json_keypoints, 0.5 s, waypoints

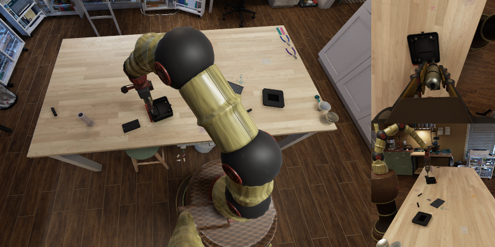R 530 340 182, 1 -2 -100, -97 -25 0, 32. Base. Camera 35 188 965, 42 -4 -91, -9 -100 0
{"arm": {"points": [528.8, 342.9, 302.3, 554.8, 346.7, 182.4, 504.7, 333.7, 182.3]}, "base": [0.0, 0.0, 0.000]}

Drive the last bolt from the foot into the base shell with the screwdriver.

{"arm": {"points": [528.7, 341.3, 298.6, 538.6, 341.2, 178.6, 519.2, 336.1, 178.7]}, "base": [0.0, -0.1, 0.000]}
